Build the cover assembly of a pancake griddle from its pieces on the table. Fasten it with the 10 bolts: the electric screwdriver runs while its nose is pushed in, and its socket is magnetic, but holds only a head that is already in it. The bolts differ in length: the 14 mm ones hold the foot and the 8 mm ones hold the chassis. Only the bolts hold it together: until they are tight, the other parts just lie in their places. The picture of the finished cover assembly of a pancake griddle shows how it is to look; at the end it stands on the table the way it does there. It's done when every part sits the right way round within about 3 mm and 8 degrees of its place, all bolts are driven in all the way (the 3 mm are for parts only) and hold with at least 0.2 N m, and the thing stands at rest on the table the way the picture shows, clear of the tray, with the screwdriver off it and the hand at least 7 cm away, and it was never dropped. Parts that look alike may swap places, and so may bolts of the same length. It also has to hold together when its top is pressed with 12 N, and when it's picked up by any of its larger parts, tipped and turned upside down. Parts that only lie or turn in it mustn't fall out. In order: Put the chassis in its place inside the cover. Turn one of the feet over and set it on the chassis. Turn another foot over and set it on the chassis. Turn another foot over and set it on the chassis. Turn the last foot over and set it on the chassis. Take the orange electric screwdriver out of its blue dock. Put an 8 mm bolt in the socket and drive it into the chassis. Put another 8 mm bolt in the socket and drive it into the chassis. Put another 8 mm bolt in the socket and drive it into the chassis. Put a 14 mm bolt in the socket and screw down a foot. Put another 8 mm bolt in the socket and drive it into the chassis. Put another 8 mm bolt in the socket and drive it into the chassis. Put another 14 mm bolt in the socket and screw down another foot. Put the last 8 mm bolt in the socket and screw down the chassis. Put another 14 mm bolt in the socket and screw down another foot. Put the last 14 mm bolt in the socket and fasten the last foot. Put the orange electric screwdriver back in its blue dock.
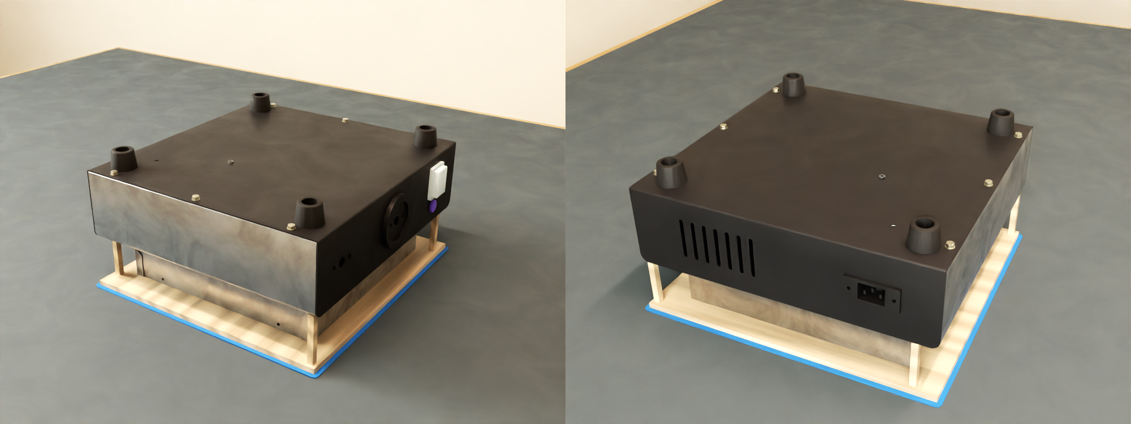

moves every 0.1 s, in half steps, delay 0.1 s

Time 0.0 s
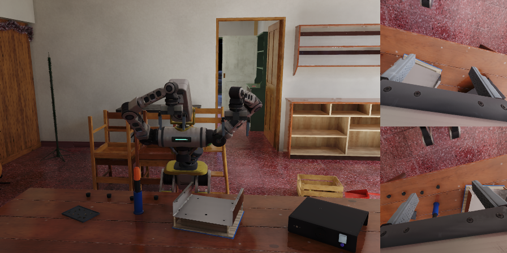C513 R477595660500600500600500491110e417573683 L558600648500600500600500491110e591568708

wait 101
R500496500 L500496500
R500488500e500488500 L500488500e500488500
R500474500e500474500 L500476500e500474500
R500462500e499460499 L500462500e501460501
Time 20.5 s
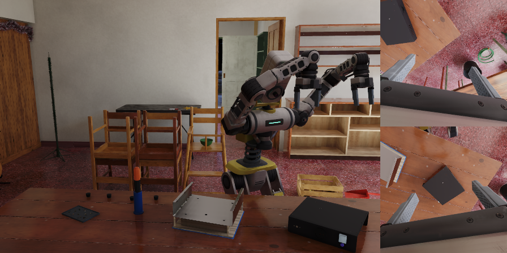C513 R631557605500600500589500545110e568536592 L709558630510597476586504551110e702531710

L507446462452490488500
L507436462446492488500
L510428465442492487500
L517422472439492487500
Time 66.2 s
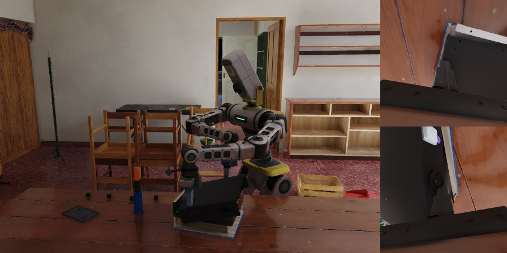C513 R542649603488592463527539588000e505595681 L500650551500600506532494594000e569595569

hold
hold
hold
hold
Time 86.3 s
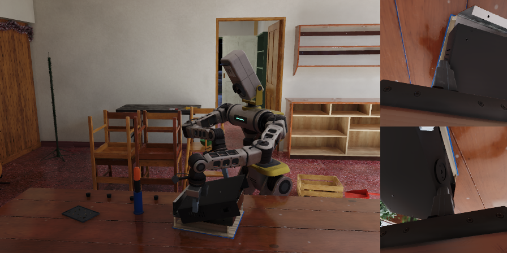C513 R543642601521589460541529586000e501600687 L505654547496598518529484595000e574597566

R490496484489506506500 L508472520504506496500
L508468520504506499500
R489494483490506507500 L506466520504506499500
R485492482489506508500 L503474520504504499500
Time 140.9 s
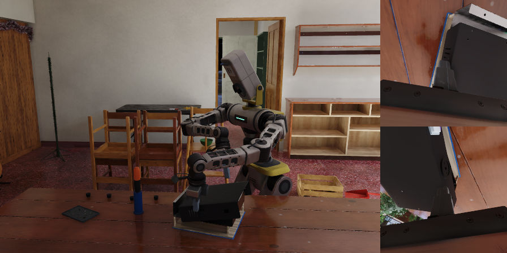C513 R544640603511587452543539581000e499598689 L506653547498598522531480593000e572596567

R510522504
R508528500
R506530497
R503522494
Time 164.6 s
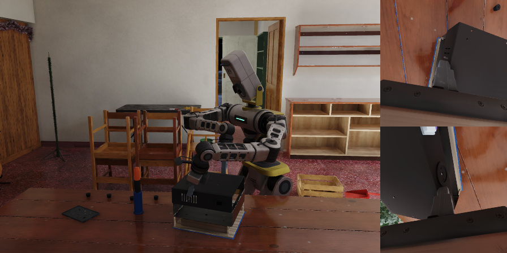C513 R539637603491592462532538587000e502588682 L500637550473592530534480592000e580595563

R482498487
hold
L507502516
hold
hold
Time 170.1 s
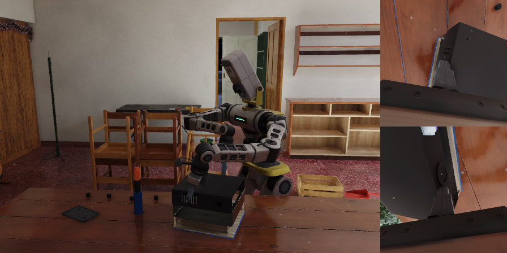C513 R539639603491592463532538587000e502589682 L500639550473592530534480592000e580596563

R480518486 L506526517
R482518484 L507528516
R480518486 L507528516507504496500
R479520487 L506528517
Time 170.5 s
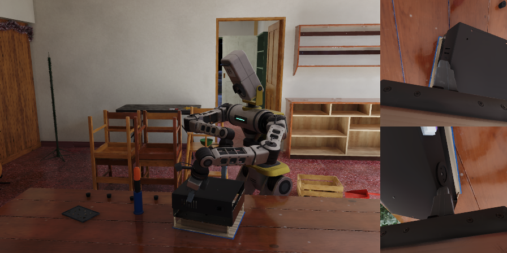C513 R539643603491592463532538587000e503591682 L500644550473592530534480592000e580597564

R479520487 L506526517
R480516486 L507524518
R480510486 L507518516
R480506486 L506514517
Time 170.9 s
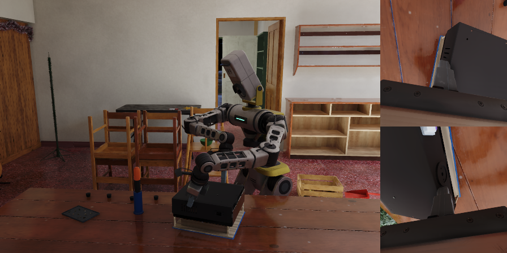C513 R539649603491592463532538587000e503594683 L500649550473591530534480592000e580600564

R480504486 L506512517
R482504484 L508512517
R482502484 L508510517
R482500484
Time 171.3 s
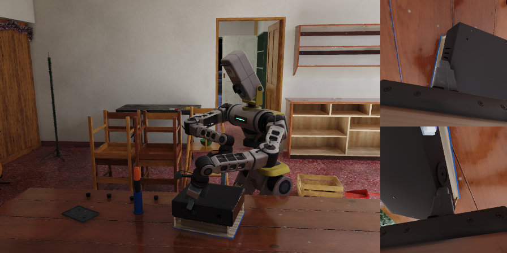C513 R539651603491592463532538587000e503595683 L499652550473591530534480592000e580601565

L507504518
hold
hold
hold
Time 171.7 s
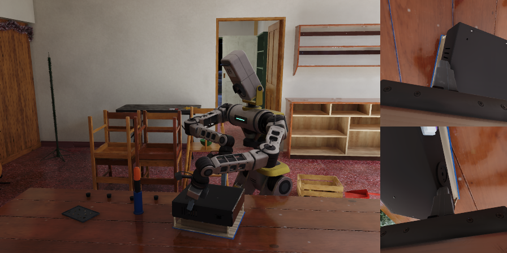C513 R539652603491592463532538587000e503596683 L500652550473592530534480592000e580601565

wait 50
R483496486 L506502514
R486498489 L504502513
R490498493e500492500 L501500507
R496500499 L499498499
R503498506 L497496489
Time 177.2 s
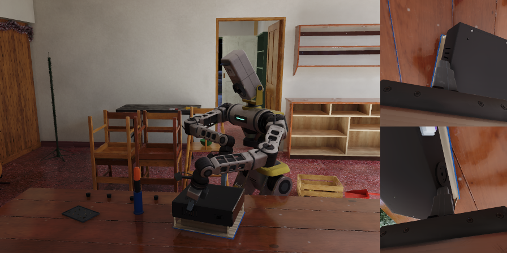C513 R539652603490592462533540586000e503595683 L500652550474591531535479591000e579600565

R506496514 L493494482
R507484518 L492482480
R504468518 L492466483
R497454520501496501514 L493454496499500499500
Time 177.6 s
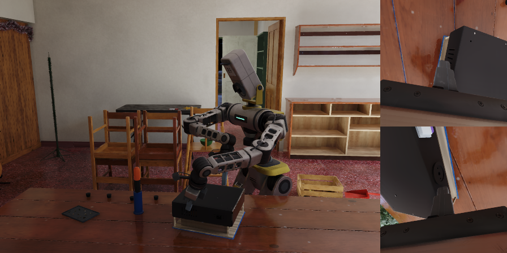C513 R540649606488591460533542585000e502594684 L498650546475591533535477591000e573598567

R486446525506492503506 L493448513493500496500
R473448544508484506495 L486452537487502490500
R459460566511476506500 L477466562482502487500
R447472586514470506506 L466486582477502483500
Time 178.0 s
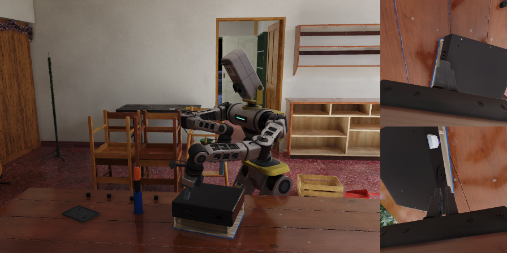C513 R536639614489592463524539589008e498588688 L496640551480594527535481592000e572593567

R444480594516468507500 L461502589475502480500
R446482596514468509506 L459512589475502480500
R447480594516468507500e467472589 L460520585475502483500
R447476592516466507506 L467522569480500486500e447504541
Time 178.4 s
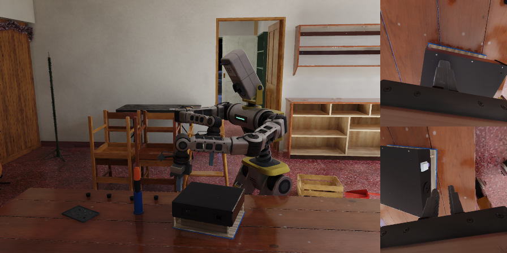C513 R525634633492595470500530595020e488583706 L487640569493599509534494594000e564591571

R449478590517466506500e481478592 L477520548487500490500
R447480589516466504506 L487516524492500494500
R446476585514466503500 L493502510
R449480585514466503504
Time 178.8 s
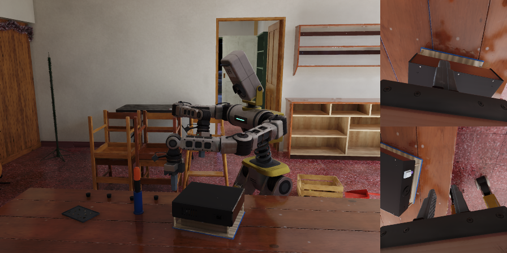C513 R515630650494597477478521595032e484579726 L483644578500600500534500594000e556593578

R446480585514466503500
R444478586514466503500
R446478587514466503500
R447480586514466500500e521492578
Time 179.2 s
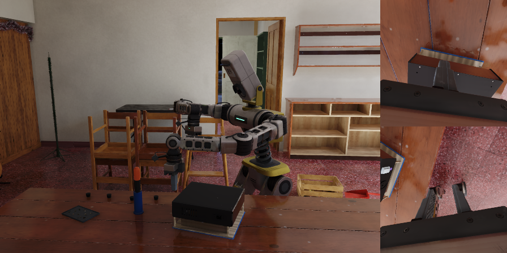C513 R502624671497599487452510587036e485577745 L483644578499600500534501594000e555592579

R447480589514464500500
R447480589513466499505
R450480583513468499500
R457482568510472499500
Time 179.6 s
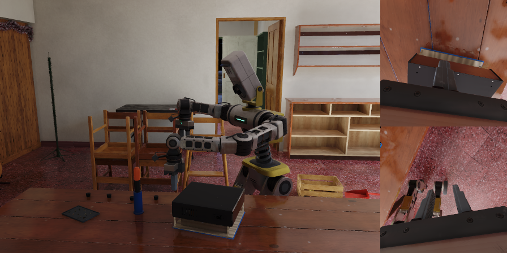C513 R492621688499600494434504575037e490577762 L483644578499600500534500594000e555593579

R467484549507480499500
R480490531506488500500
hold
R499500501
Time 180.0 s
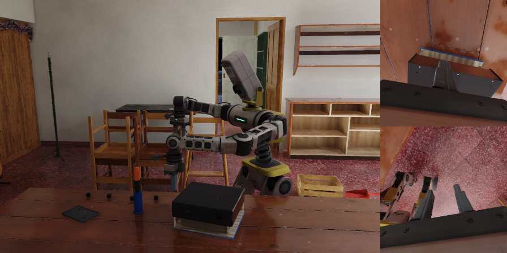C513 R485617699500600500422500563041e494577769 L483644578499600500534501594000e555593579

R500500500500500500503
R500500500500500500503
R500500500500500500494
hold
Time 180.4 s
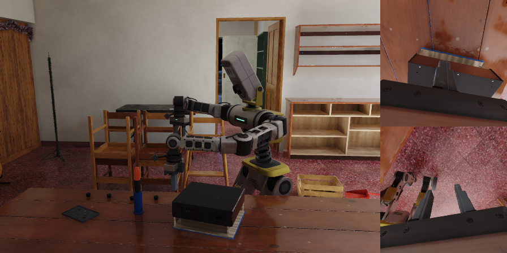C513 R485617699500600500422500563043e494577769 L483644578499600500534501594000e555593579

hold
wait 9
L501506499
L503516497
L504528496
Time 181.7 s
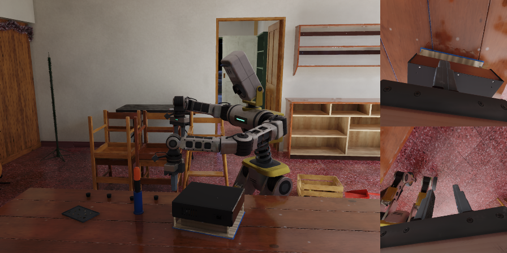C513 R485617699500600500422500563038e494577769 L483645578499600500534501594000e556593579

L506534494
L509530494
L510518496
L511508497
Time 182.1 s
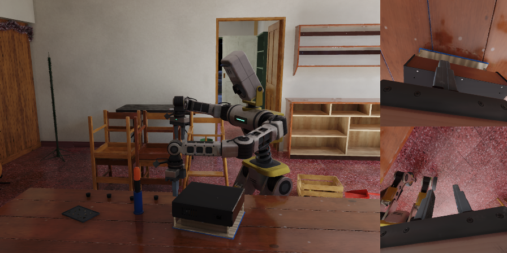C513 R485617699500600500422500563038e494577769 L485651577499600500534501594000e557596578

L511502497
L511500497
L513498496
L510498496
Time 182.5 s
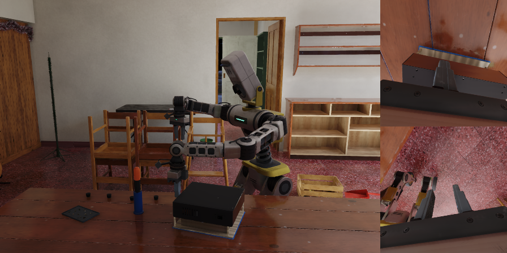C513 R485617699500600500422500563038e494577769 L487652577499600500535501594000e559597576

L511500494
L510500496500500497500
L507500496
L501498499
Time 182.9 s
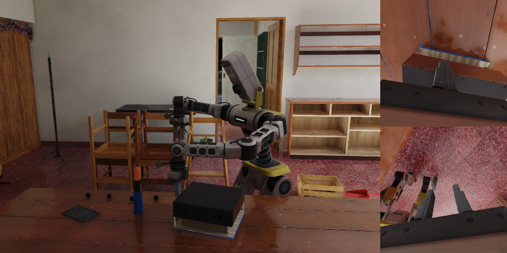C513 R485617700500600500422500563038e494577769 L487652577498600500535500594000e560597575

L494494500
L490476501
L489454506
L493436504
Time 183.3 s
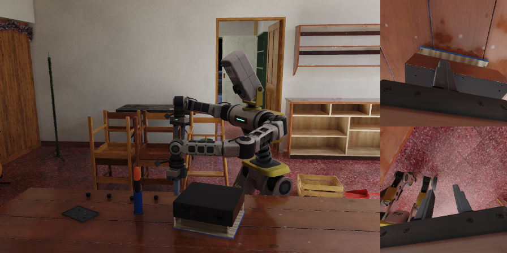C513 R485617699500600500422500563038e494577769 L485648577500600500535500594000e558596577

L496422501
L496412501
L496406504
L496416504
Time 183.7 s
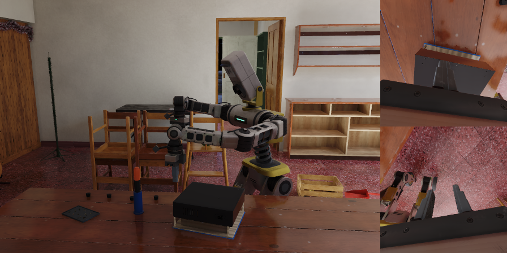C513 R485617699500600500422500563038e494577769 L484631577500600500535500594000e556588577

L499434501
L500460500
hold
L500498500
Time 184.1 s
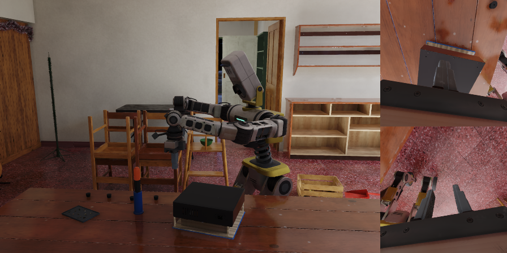C513 R485617699500600500422500563038e494577769 L484619578500600500535500594000e555581579

hold
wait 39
L499500501 B499500497
R501500507500502500500 L493500507500502500500 B496500488
R503500520500506500500 L480500523500506500500 B491500474
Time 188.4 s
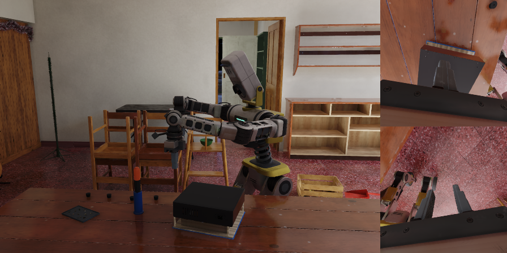C513 R485617700500600500423500563038e494577770 L484619578500600500535500594000e554580579

R505500537499510501500 L469498539500510500500 B487500459
R508500548499512501500 L460498551500512500500 B483501447
R510500547500512500500 L462498552499510501500 B480501438
R511500537501510499500 L470498547499510501500 B477502431
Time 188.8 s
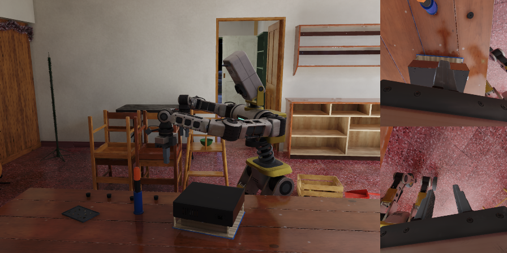C513 R493617720500600500435500576038e513578788 L471619601500600500551499586000e542579594

R513498530500508500500 L479498538500508500500 B476502427
R511498520500506500500 L486500528500506500500 B476502426
R507500510 L494500514 B477501429
R499500499 L500500497 B479501435
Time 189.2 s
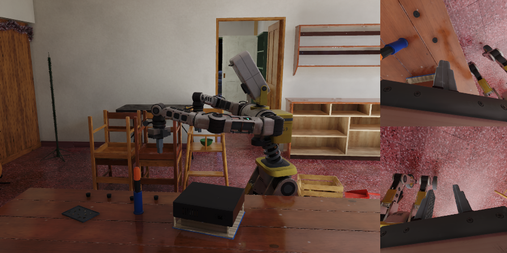C513 R515617750500600500458500591038e552579810 L462619641500600500572500569000e530578621

R492500489500496500500 L504500482500496500500 B482501444
R485500479500494500500 L507502468500494500500 B485501455
R480500472501492499500 L509502452501492501500 B490500468
R475500466501490499500 L510502442501490501500 B495500483
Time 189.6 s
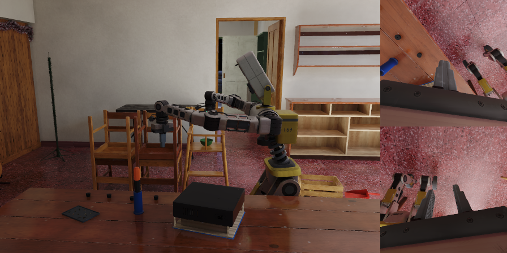C513 R532617763500600500471500596038e579579817 L464619663500600500581500558000e527578632

R469502463500488500500 L512502435501488499500 B500500495
R470502464500488500500 L512502438500488497500 B506500500
R480500474500492500500 L510500456500492500500 B514500501
R489500489500496500500 L504500479500496500500 B522500500
